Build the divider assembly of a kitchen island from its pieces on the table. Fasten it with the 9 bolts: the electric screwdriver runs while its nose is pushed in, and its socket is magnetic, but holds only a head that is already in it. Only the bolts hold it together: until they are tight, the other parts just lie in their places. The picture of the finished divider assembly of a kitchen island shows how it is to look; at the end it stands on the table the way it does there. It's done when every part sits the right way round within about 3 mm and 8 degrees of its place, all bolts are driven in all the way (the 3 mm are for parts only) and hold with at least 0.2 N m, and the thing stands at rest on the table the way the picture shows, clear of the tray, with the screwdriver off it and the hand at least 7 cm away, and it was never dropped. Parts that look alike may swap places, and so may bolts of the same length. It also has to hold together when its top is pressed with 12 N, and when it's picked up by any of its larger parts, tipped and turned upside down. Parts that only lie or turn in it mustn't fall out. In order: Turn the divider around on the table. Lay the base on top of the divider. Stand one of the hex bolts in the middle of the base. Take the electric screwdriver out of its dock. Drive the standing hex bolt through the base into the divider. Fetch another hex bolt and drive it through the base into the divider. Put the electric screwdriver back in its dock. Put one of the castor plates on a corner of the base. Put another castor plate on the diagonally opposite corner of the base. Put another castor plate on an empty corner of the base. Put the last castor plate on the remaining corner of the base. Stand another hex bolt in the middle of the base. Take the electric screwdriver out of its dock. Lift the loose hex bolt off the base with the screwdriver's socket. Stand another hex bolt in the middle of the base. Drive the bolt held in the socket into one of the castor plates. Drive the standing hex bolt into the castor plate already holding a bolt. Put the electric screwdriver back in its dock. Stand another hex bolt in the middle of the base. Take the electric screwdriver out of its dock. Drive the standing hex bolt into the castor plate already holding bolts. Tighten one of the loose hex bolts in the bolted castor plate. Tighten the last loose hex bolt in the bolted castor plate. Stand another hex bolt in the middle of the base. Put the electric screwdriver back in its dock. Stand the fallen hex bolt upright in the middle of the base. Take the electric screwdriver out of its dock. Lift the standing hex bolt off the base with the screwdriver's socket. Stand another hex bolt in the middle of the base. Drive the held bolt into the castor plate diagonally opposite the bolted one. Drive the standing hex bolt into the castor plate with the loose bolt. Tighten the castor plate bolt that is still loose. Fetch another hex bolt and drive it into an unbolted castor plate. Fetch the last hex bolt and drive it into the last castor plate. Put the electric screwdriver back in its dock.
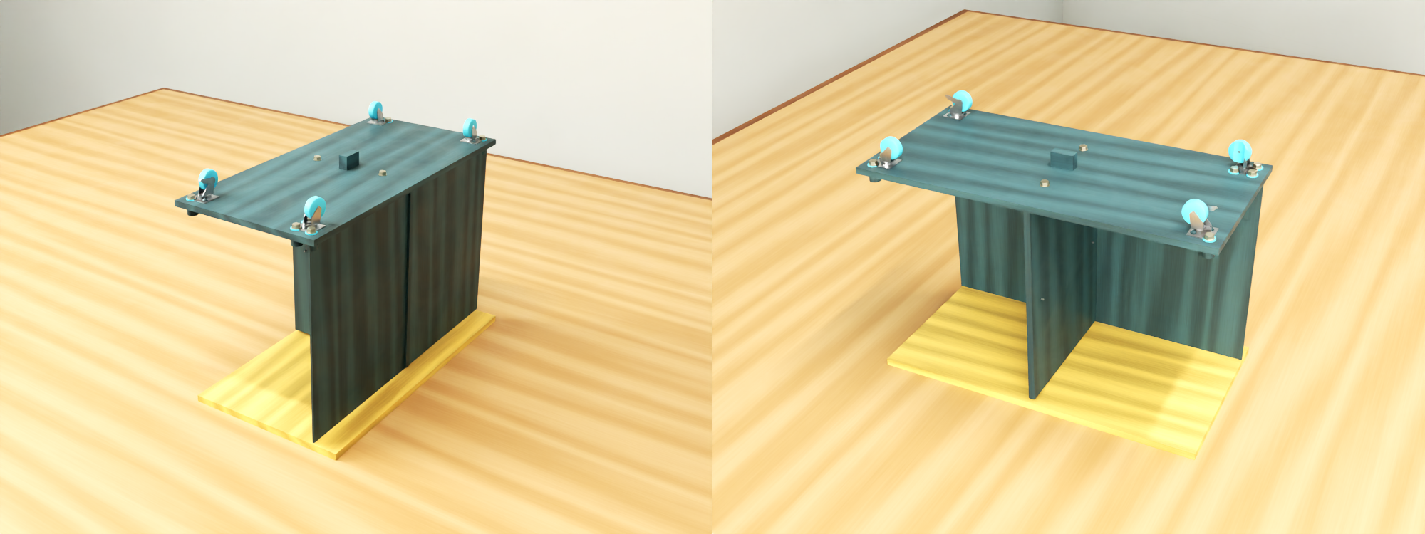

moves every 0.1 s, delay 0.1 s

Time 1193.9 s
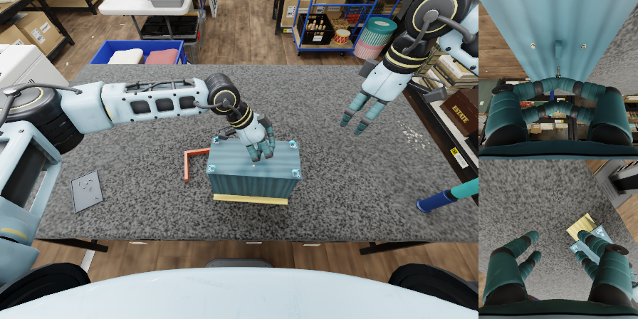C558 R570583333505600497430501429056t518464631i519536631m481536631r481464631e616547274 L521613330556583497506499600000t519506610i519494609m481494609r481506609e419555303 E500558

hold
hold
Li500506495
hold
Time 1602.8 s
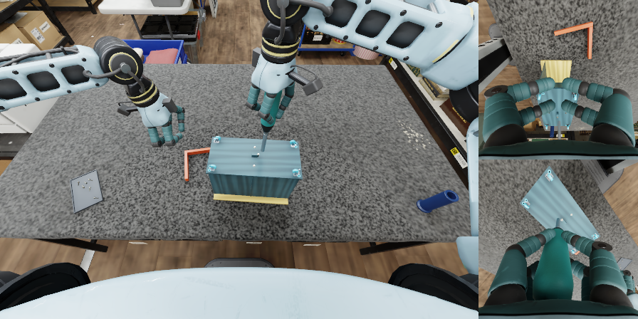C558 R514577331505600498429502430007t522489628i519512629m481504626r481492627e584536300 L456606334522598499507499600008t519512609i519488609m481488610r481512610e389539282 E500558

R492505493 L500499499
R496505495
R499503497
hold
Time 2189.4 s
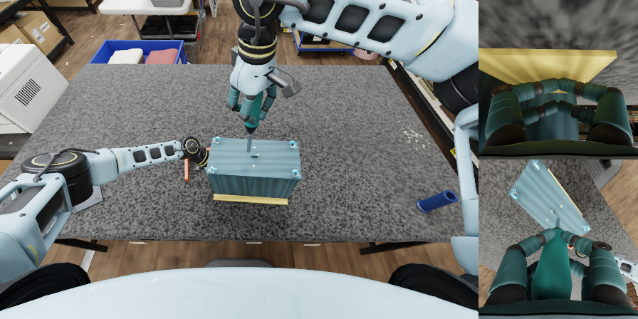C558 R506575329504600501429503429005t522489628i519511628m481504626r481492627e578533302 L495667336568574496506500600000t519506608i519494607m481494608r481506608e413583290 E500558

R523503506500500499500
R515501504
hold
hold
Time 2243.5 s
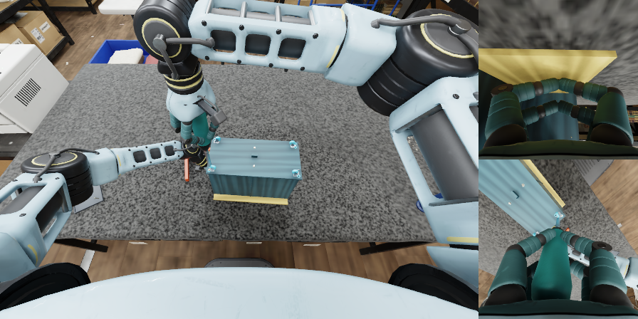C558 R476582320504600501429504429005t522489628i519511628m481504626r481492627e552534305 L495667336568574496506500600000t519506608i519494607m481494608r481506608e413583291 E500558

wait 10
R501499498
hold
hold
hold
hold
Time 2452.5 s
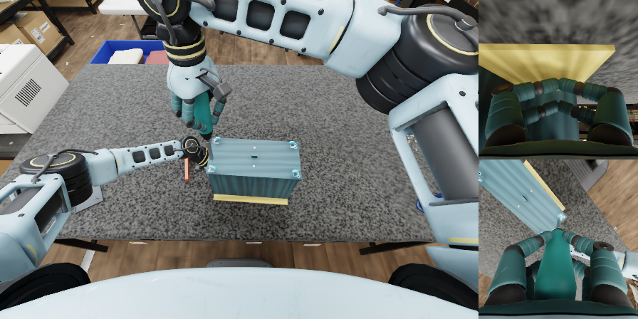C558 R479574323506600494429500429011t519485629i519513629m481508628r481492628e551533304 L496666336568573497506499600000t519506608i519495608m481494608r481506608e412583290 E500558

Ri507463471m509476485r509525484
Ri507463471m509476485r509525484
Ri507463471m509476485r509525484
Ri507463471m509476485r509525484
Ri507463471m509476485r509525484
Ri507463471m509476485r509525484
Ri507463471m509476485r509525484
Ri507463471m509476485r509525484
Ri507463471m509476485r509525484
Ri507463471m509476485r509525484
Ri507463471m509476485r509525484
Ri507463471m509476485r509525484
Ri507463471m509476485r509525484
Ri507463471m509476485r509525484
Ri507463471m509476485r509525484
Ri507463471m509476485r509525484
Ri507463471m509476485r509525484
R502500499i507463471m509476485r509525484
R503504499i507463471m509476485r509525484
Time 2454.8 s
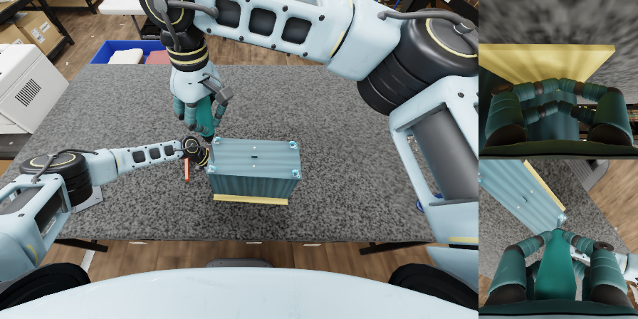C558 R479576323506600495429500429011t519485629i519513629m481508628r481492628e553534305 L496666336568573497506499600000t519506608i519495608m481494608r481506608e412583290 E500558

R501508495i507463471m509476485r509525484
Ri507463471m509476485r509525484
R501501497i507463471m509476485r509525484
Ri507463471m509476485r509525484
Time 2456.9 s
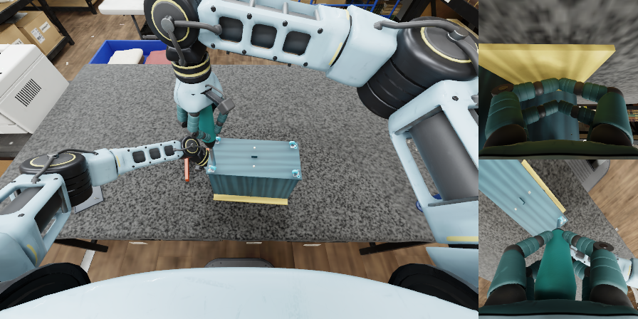C558 R480580322506600494429500429011t519485629i519513629m481508628r481492628e554536305 L496666336568573497506499600000t519506608i519495608m481494608r481506608e412583290 E500558

Ri507463471m509476485r509525484
Ri507463471m509476485r509525484
Ri507463471m509476485r509525484
Ri507463471m509476485r509525484
Ri507463471m509476485r509525484
Ri507463471m509476485r509525484
Ri507463471m509476485r509525484
Ri507463471m509476485r509525484
Ri507463471m509476485r509525484
Ri507463471m509476485r509525484
Ri507463471m509476485r509525484
R501498499i507463471m509476485r509525484
Ri507463471m509476485r509525484
Ri507463471m509476485r509525484
Ri507463471m509476485r509525484
Ri507463471m509476485r509525484
Ri507463471m509476485r509525484
Ri507463471m509476485r509525484
Ri507463471m509476485r509525484
Ri507463471m509476485r509525484
Ri507463471m509476485r509525484
Ri507463471m509476485r509525484
Ri507463471m509476485r509525484
Ri507463471m509476485r509525484
Ri507463471m509476485r509525484
Ri507463471m509476485r509525484
R501500499i507463471m509476485r509525484
Ri507463471m509476485r509525484
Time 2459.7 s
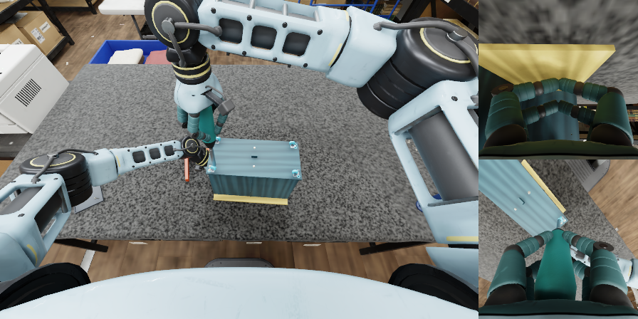C558 R480581322506600494429500429011t519485629i519513629m481508628r481492628e554536305 L496666336568573497506499600000t519506608i519495608m481494608r481506608e412583290 E500558

R502500498i507463471m509476485r509525484
R502500498i507463471m509476485r509525484
Ri507463471m509476485r509525484
Ri507463471m509476485r509525484
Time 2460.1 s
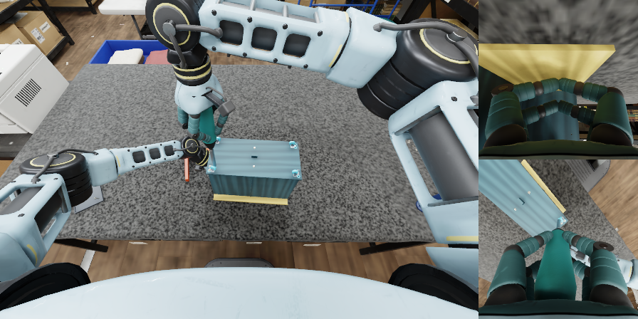C558 R480581322506600495429500429011t519485629i519513629m481508628r481492628e554536305 L496666336568573497506499600000t519506608i519495608m481494608r481506608e412583290 E500558

Ri507463471m509476485r509525484
Ri507463471m509476485r509525484
Ri507463471m509476485r509525484
Ri507463471m509476485r509525484
Ri507463471m509476485r509525484
Ri507463471m509476485r509525484
Ri507463471m509476485r509525484
Ri507463471m509476485r509525484
Ri507463471m509476485r509525484
Ri507463471m509476485r509525484
Ri507463471m509476485r509525484
Ri507463471m509476485r509525484
Ri507463471m509476485r509525484
Ri507463471m509476485r509525484
Ri507463471m509476485r509525484
Ri507463472m509476485r509525484
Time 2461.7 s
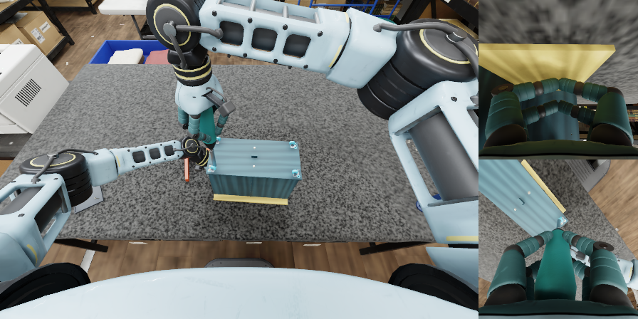C558 R480582322506600494429500429011t519485629i519513629m481508628r481492628e554536305 L496666336568573497506499600000t519506608i519495608m481494608r481506608e412583290 E500558

Ri507463472m509476485r509525484
Ri507463472m509476485r509525484
Ri507463471m509476485r509525484
Ri507463471m509476485r509525484
Ri507463472m509476485r509525484
Ri507463472m509476485r509525484
Ri507463472m509476485r509525484
Ri507463472m509476485r509525484
Ri507463472m509476485r509525484
Ri507463472m509476485r509525484
Ri507463472m509476485r509525484
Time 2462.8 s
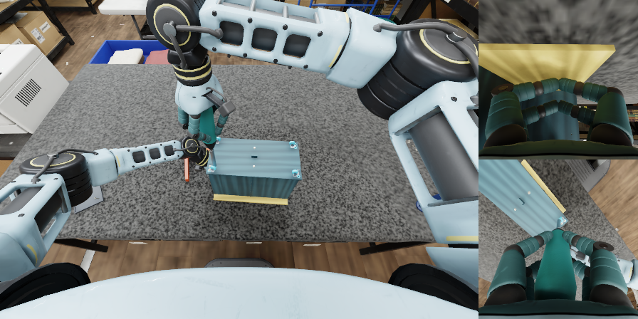C558 R480582322506600494429500429011t519485629i519513629m481508628r481492628e554536305 L496666336568573497506499600000t519506608i519495608m481494608r481506608e412583290 E500558

Ri507463472m509476485r509525484
Ri507463472m509476485r509525484
Ri507463472m509476485r509525484
Ri507463472m509476485r509525484
Ri507463472m509476485r509525484
Ri507463472m509476485r509525484
Ri507463472m509476485r509525484
Ri507463472m509476485r509525484
Ri507463472m509476485r509525484
Ri507463472m509476485r509525484
R501499498i507463472m509476485r509525484
Ri507463472m509476485r509525484
Ri507463472m509476485r509525484
Ri507463472m509476485r509525484
Ri507463472m509476485r509525484
Ri507463472m509476485r509525484
Ri507463472m509476485r509525484
Ri507463472m509476485r509525484
Ri507463472m509476485r509525484
Ri507463472m509476485r509525484
Ri507463472m509476485r509525484
Ri507463472m509476485r509525484
Ri507463472m509476485r509525484
Ri507463472m509476485r509525484
R500498500i507463472m509476485r509525484
Ri507463472m509476485r509525484
R500498501i507463472m509476485r509525484
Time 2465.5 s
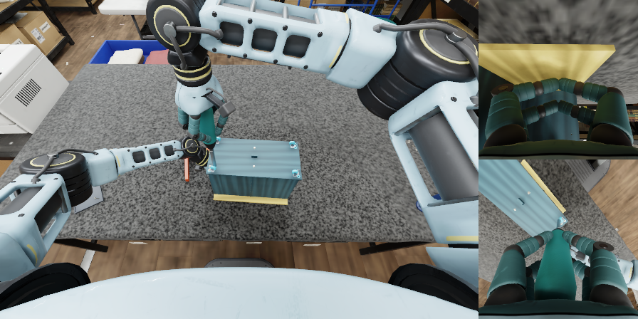C558 R480582322506600494429500429011t519485629i519513629m481508628r481492628e554536305 L496666336568573497506499600000t519506608i519495608m481494608r481506608e412583290 E500558

Ri507463472m509476485r509525484
Ri507463472m509476485r509525484
Ri507463472m509476485r509525484
R501499499i507463472m509476485r509525484
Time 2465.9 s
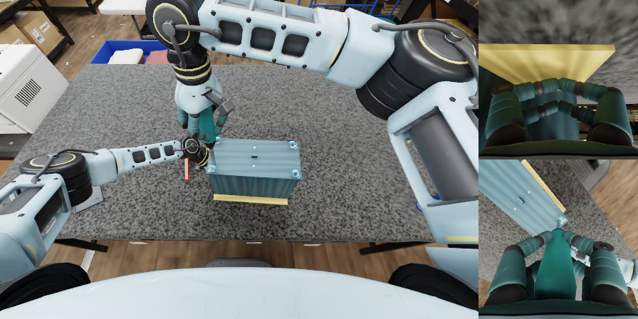C558 R480582322506600494429500429011t519485629i519513629m481508628r481492628e554536305 L496666336568573497506499600000t519506608i519495608m481494608r481506608e412583290 E500558

Ri507463472m509476485r509525484
Ri507463472m509476485r509525484
Ri507463472m509476485r509525484
Ri507463472m509476485r509525484
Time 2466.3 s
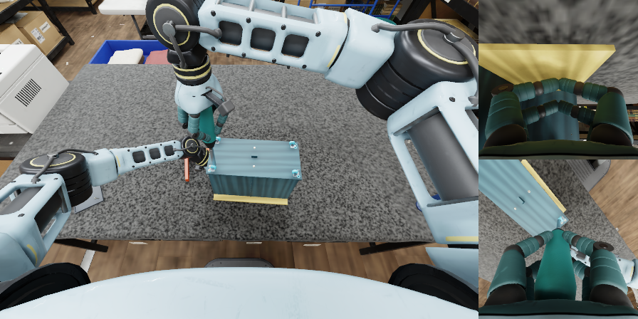C558 R480582322506600494429500429011t519485629i519513629m481508628r481492628e553536305 L496666336568573497506499600000t519506608i519495608m481494608r481506608e412583290 E500558

Ri507463472m509476485r509525484
R501498498i507463472m509476485r509525484
Ri507463472m509476485r509525484
Ri507463472m509476485r509525484
Ri507463472m509476485r509525484
Ri507463472m509476485r509525484
Ri507463472m509476485r509525484
Ri507463472m509476485r509525484
Ri507463472m509476485r509525484
Ri507463472m509476485r509525484
Ri507463472m509476485r509525484
Ri507463472m509476485r509525484
Ri507463472m509476485r509525484
Ri507463472m509476485r509525484
Ri507463472m509476485r509525484
Ri507463472m509476485r509525484
R501499499i507463472m509476485r509525484
Ri507463472m509476485r509525484
Ri507463472m509476485r509525484
Ri507463472m509476485r509525484
Ri507463472m509476485r509525484
Ri507463472m509476485r509525484
Ri507463472m509476485r509525484
Ri507463472m509476485r509525484
Ri507463472m509476485r509525484
Ri507463472m509476485r509525484
Ri507463472m509476485r509525484
R501499498i507463472m509476485r509525484
Ri507463472m509476485r509525484
R501500498i507463472m509476485r509525484
Ri507463472m509476485r509525484
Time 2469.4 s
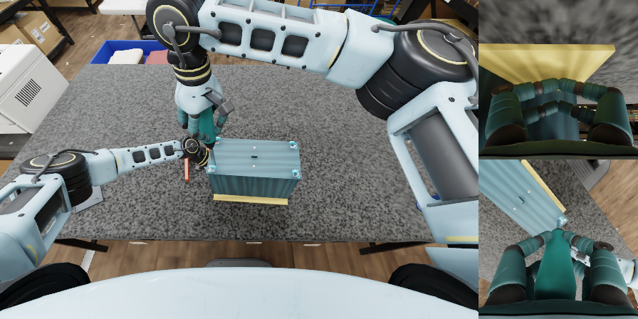C558 R480582322506600494429500429011t519485629i519513629m481508628r481492628e553537305 L496666336568573497506499600000t519506608i519495608m481494608r481506608e412583290 E500558

Ri507463472m509476485r509525484
Ri507463472m509476485r509525484
Ri507463472m509476485r509525484
Ri507463472m509476485r509525484
Ri507463472m509476485r509525484
Ri507463472m509476485r509525484
Ri507463472m509476485r509525484
Ri507463472m509476485r509525484
Ri507463472m509476485r509525484
Ri507463472m509476485r509525484
Ri507463472m509476485r509525484
R501499499i507463472m509476485r509525484
Ri507463472m509476485r509525484
R501500498i507463472m509476485r509525484
R501501498i508463472m509476485r509525484
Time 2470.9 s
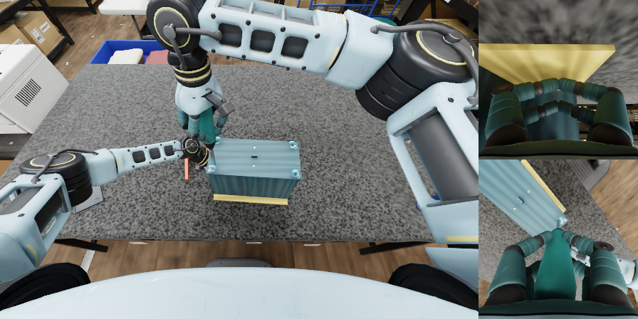C558 R480583322506600494429500429011t519485629i519513629m481508628r481492628e553537305 L496666336568573497506499600000t519506608i519495608m481494608r481506608e412583290 E500558

Ri508463472m509476485r509525484
Ri508463472m509476485r509525484
Ri508463472m509476485r509525484
Ri508463472m509476485r509525484
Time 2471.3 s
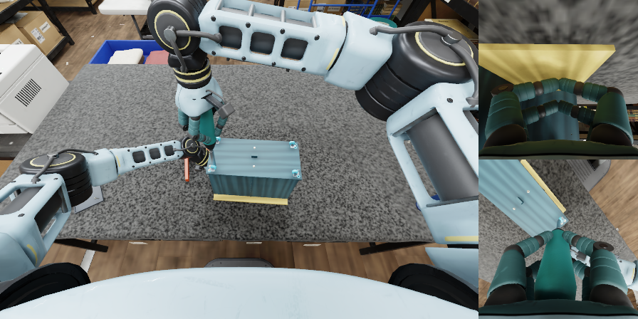C558 R480583322506600495429500429011t519485629i519513629m481508628r481492628e554537305 L496666336568573497506499600000t519506608i519495608m481494608r481506608e412583290 E500558

Ri508463472m509476485r509525484
Ri508463472m509476485r509525484
Ri508463472m509476485r509525484
Ri508463472m509476485r509525484
Ri508463472m509476485r509525484
Ri508463472m509476485r509525484
Ri508463472m509476485r509525484
Ri508463472m509476485r509525484
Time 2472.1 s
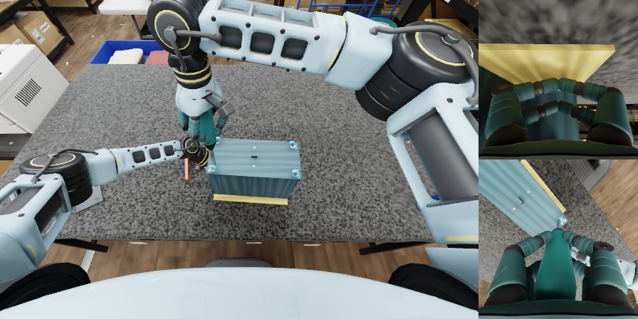C558 R480583322506600494429500429011t519485629i519513629m481508628r481492628e554537305 L496666336568573497506499600000t519506608i519495608m481494608r481506608e412583290 E500558

Ri508463472m509476485r509525484
R501499498i508463472m509476485r509525484
Ri508463472m509476485r509525484
Ri508463472m509476485r509525484
Ri508463472m509476485r509525484
Ri508463472m509476485r509525484
Ri508463472m509476485r509525484
Ri508463472m509476485r509525484
Ri508463472m509476485r509525484
Ri508463472m509476485r509525484
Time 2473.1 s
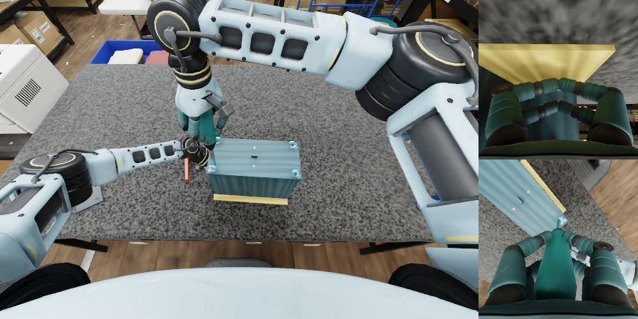C558 R480583322506600495429501429011t519485629i519513629m481508628r481492628e554537305 L496666336568573497506499600000t519506608i519495608m481494608r481506608e412583290 E500558

Ri508463472m509476485r509525484
Ri508463472m509476485r509525484
Ri508463472m509476485r509525484
Ri508463472m509476485r509525484
Ri508463472m509476485r509525484 L501501499
Ri508463472m509476485r509525484 L501503499
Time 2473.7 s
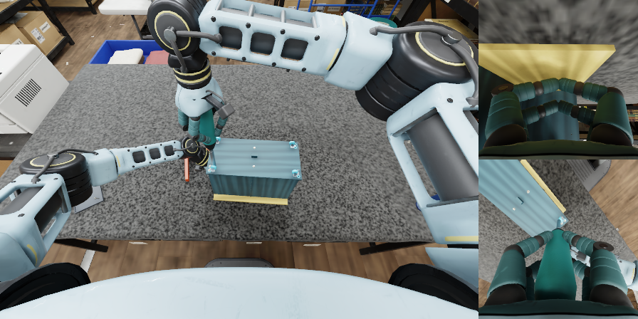C558 R480583322506600495429501429011t519485629i519513629m481508628r481492628e554537305 L496666336568573497506499600000t519506608i519495608m481494608r481506608e412583290 E500558

Ri508463472m509476485r509525484 L501505499
Ri508463472m509476485r509525484 L501506499
Ri508463472m509476485r509525484 L501507499
Ri508463472m509476485r509525484 L500508498
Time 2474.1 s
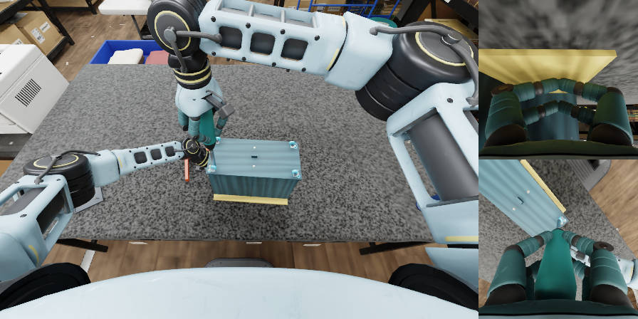C558 R480583322506600495429501429011t519485629i519513629m481508628r481492628e554537305 L496667336568573497506499600000t519506607i519495607m481494608r481506608e413584290 E500558

Ri508463472m509476485r509525484 L500509498
Ri508463472m509476485r509525484 L500508498
Ri508463472m509476485r509525484 L500506498
Ri508463472m509476485r509525484
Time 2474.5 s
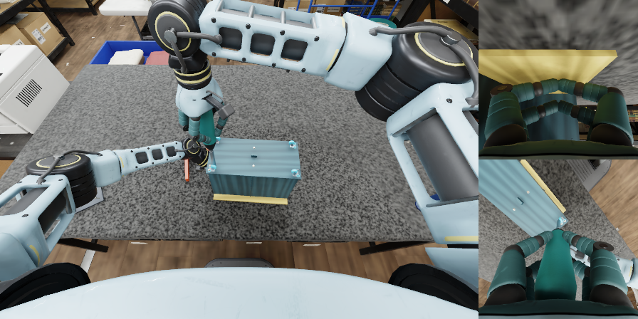C558 R479583323506600495429501429011t519485629i519513629m481508628r481492628e553537306 L496668337567574497506498600000t519506606i519494606m481494608r481506608e414584291 E500558

Ri508463472m509476485r509525484
Ri508463472m509476485r509525484
Ri508463472m509476485r509525484
Ri508463472m509476485r509525484
Ri508463472m509476485r509525484 L499505498
